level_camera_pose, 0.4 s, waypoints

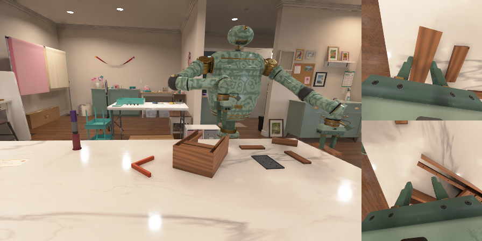R 232 230 988, 0 100 -1, 27 0 -96, 48. L 786 337 914, -1 100 0, -100 -1 3, 43. Base. Camera 417, 1 23 97, 100 -2 0
R558557497500600499527500404048 L697584478499600500400499503043 B500500500

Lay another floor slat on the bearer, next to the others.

L685575481499600501408499540033
